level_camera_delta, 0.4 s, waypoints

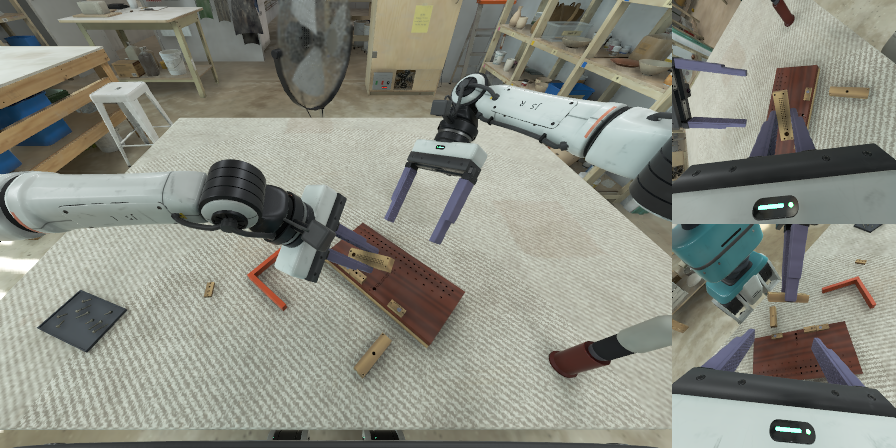R 151 353 315, -39 71 -58, -52 35 78, 107. L 57 365 245, 65 74 18, -33 49 -81, 23. Base. Head 0 48. Camera 546, 0 74 67, 100 0 0

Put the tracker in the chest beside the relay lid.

R589518497511499492482 L520535469462455521491
